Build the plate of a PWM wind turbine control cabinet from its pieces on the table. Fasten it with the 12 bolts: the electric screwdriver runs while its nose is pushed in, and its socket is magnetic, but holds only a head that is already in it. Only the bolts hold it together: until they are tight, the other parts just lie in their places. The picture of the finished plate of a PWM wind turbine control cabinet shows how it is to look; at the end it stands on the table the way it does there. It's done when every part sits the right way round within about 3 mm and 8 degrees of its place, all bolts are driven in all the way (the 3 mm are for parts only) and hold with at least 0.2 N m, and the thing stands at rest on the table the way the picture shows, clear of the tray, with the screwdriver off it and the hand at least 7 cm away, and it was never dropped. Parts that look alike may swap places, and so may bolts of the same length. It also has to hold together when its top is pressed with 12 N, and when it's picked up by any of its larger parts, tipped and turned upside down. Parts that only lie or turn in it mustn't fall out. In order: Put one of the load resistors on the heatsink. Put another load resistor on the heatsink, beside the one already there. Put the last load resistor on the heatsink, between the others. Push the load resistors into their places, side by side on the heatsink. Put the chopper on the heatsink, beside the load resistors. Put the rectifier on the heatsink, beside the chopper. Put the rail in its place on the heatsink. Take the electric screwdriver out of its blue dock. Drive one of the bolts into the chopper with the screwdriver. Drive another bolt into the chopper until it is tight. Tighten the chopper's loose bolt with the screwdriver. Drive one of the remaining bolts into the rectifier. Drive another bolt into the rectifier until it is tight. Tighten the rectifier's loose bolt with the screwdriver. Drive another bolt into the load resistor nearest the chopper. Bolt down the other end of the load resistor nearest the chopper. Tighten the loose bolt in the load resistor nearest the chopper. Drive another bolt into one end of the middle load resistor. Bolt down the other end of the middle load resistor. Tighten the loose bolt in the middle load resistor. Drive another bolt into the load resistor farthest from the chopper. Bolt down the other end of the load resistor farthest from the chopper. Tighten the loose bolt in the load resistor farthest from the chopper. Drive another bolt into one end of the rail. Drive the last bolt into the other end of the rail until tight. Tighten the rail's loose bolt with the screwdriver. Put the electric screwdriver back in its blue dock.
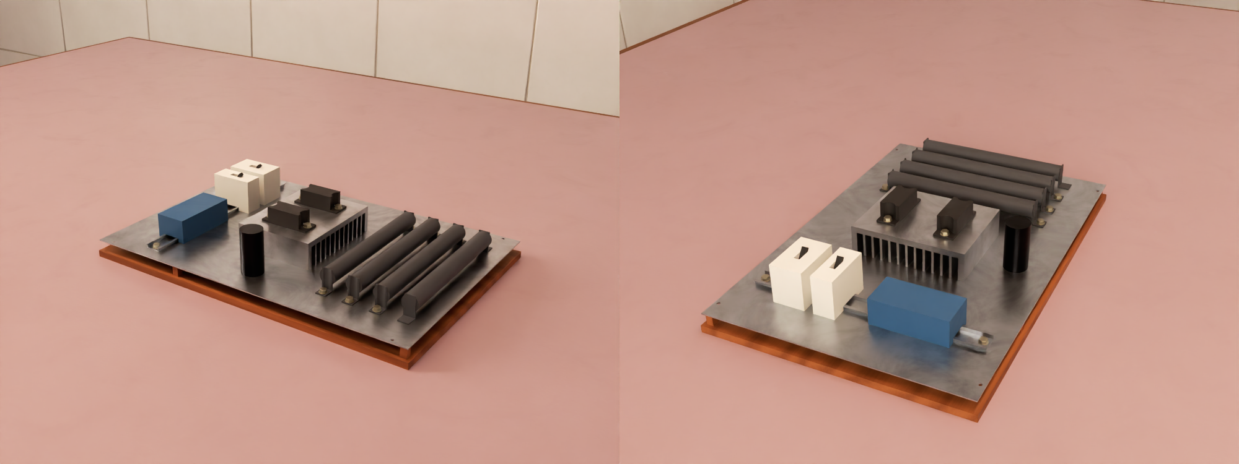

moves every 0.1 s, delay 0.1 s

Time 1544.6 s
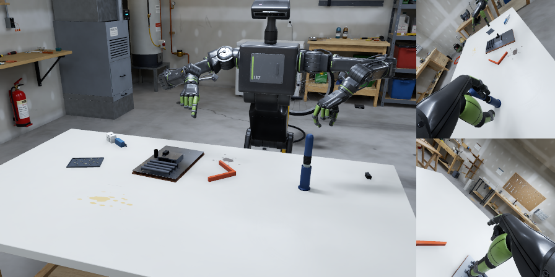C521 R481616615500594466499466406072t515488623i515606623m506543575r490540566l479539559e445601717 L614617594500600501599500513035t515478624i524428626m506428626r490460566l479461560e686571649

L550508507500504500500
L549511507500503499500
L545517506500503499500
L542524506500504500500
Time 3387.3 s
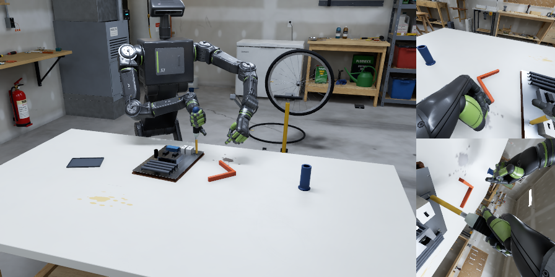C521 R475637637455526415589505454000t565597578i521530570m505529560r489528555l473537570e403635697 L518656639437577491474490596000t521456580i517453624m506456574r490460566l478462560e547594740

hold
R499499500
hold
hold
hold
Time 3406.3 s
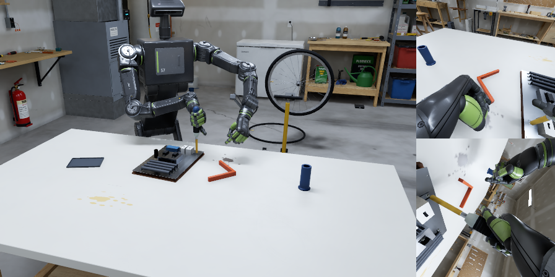C521 R475636637455526415589505454000t565596578i521531570m505529560r489528555l473537570e403635698 L518656639437577491474490596000t521456580i517453624m506456574r490460566l478462560e547594740

R499491501
hold
hold
hold
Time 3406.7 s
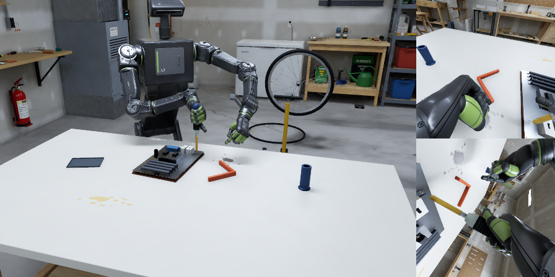C521 R475633637455526415589505454000t565596578i521531570m505529560r489528555l473537570e403634696 L518656639437577491474490596000t521456580i517453624m506456574r490460566l478462560e547594740

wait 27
R498493501
R496482502
R492470503
R487461504
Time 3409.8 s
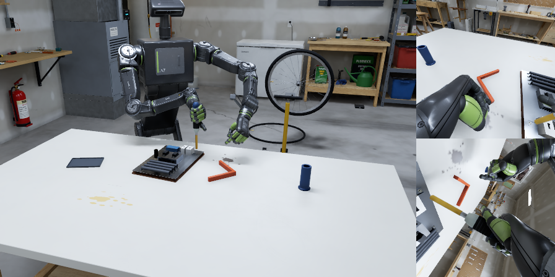C521 R475630637455526415589505454000t565596578i521531570m505529560r489528555l473537570e404633696 L518656639437577491474490596000t521456580i517453624m506456574r490460566l478462560e547594740

R482456506
R476455509
R469461513
R460472515e479497492
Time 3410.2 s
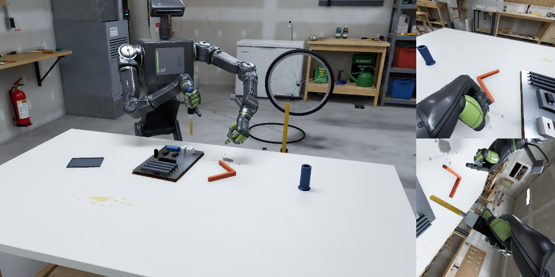C521 R468613640455526415589505455000t565596578i521531570m505529560r489528555l473537570e402630692 L518656639437577491474490596000t521456580i517453624m506456574r490460566l478462560e547594740

R455486516
R453503517
R457519517
R465532515
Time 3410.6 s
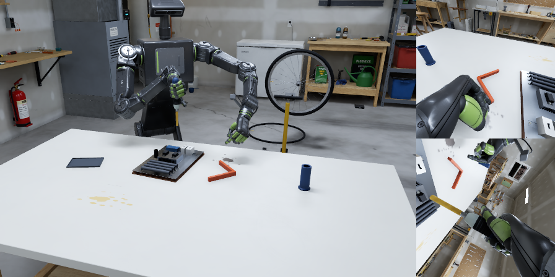C521 R450607646455526414589505455000t565596578i521531570m505529560r489528555l473537570e389632691 L518656639437577491474490596000t521456580i517453624m506456574r490460566l478462560e547594740

R474539512
R481539509
R486535507
R490529505e479501512
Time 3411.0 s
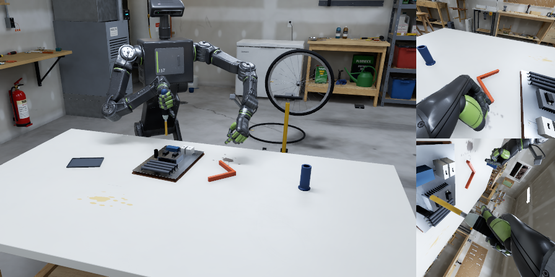C521 R438622651455526415589505454000t565596578i521531570m505529560r489528555l473537570e371637700 L518656639437577491474490596000t521456580i517453624m506456574r490460566l478462560e547594740

R493521504
R495515502
R497510502
hold
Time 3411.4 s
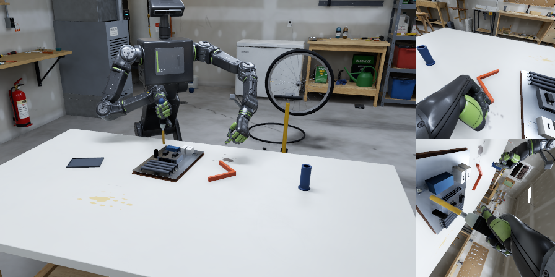C521 R434633652455526415589505454000t565596578i521531570m505529560r489528555l473537570e364638704 L518656639437577492474490596000t521456580i517453624m506456574r490460566l478462560e547594740

hold
hold
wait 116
R499500501
R499503501
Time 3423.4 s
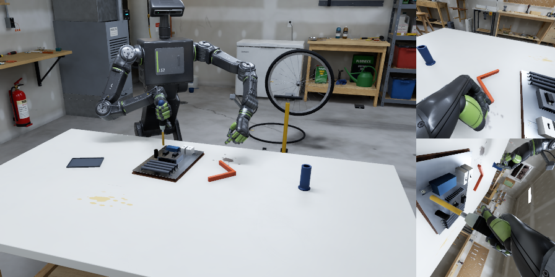C521 R434634653455526415589505454000t565596578i521531570m505529560r489528555l473537570e363638705 L518656639437577491474490596000t521456580i517453624m506456574r490460566l478462560e547594740

R499505501
R500506501
R500506501
R500504502
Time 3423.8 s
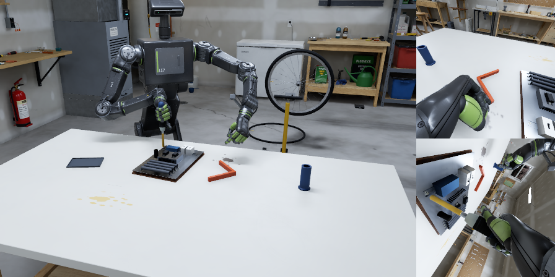C521 R434636653454526415589505454000t565596578i521531570m505529560r489528555l473537570e363639706 L518656639437577491474490596000t521456580i517453624m506456574r490460566l478462560e547594740

R500501501
R500500501
hold
hold
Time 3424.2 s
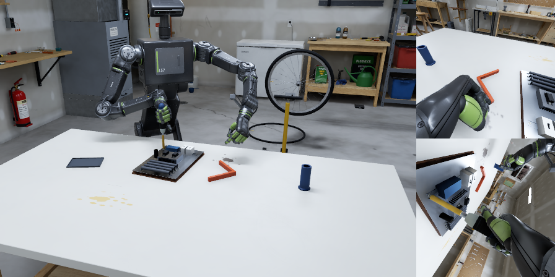C521 R434638653455526415589505454000t565596578i521531570m505529560r489528555l473537570e362639707 L518656639437577491474490596000t521456580i517453624m506456574r490460566l478462560e547594740

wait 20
R500499501
hold
R500500501
hold
R499500500
hold
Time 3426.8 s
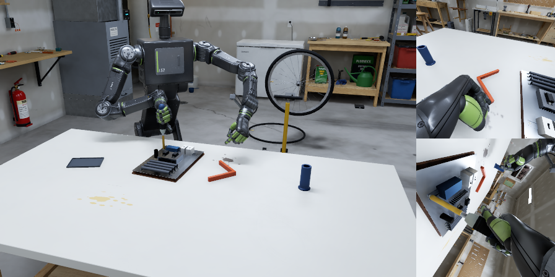C521 R434638653455526415589505454000t565596578i521531570m505529560r489528555l473537570e362639707 L518656639437577491474490596000t521456580i517453624m506456574r490460566l478462560e547594740

R500499501
hold
R500499502
R499499502
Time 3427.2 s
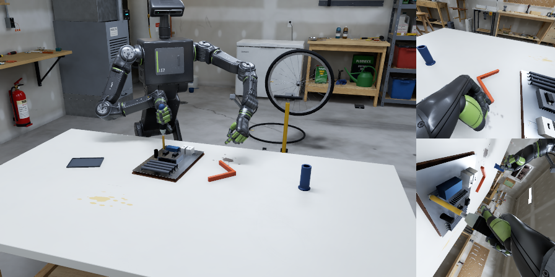C521 R434639653455526415589505454000t565596578i521531570m505529560r489528555l473537570e363639707 L518656639437577491474490596000t521456580i517453624m506456574r490460566l478462560e547594740

hold
hold
R498498501
hold
